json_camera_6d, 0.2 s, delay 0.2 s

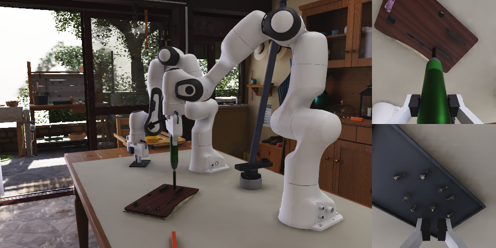R -278 209 1842, 0 99 14, 58 11 -80, 8. L -49 70 1287, 0 99 13, -19 -13 97, 33. Camera 487, -1 -99 -14
{"right": {"position": [-0.278, 0.209, 1.842], "rotation": [0.811, -0.081, 0.579, 0.585, 0.109, -0.804], "gripper": 0.008}, "left": {"position": [-0.049, 0.070, 1.287], "rotation": [-0.982, 0.028, -0.187, -0.189, -0.132, 0.973], "gripper": 0.033}}

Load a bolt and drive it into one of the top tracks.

{"right": {"position": [-0.278, 0.209, 1.842], "rotation": [0.811, -0.081, 0.579, 0.585, 0.109, -0.804], "gripper": 0.009}, "left": {"position": [-0.050, 0.071, 1.289], "rotation": [-0.982, 0.034, -0.186, -0.189, -0.125, 0.974], "gripper": 0.000}}
